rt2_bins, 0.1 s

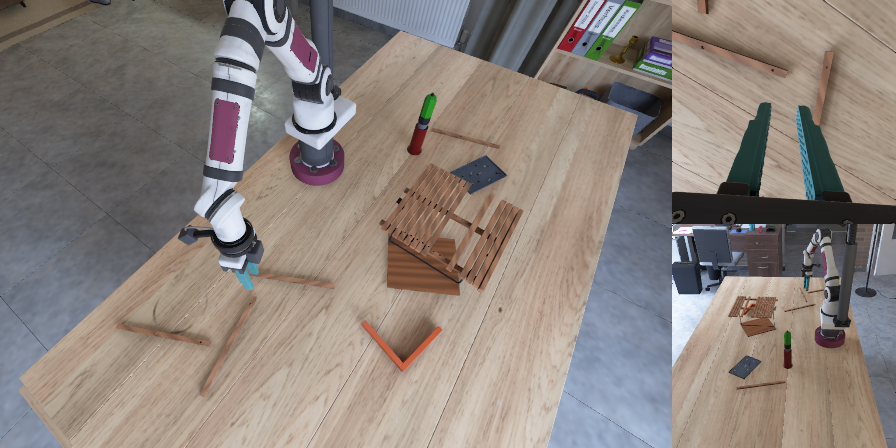R 139 -415 118, 4 -12 -99, -44 89 -12, 24. Camera 410 -489 725, -28 41 -87, 82 57 0

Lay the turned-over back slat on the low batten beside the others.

0 125 136 122 134 129 129 177
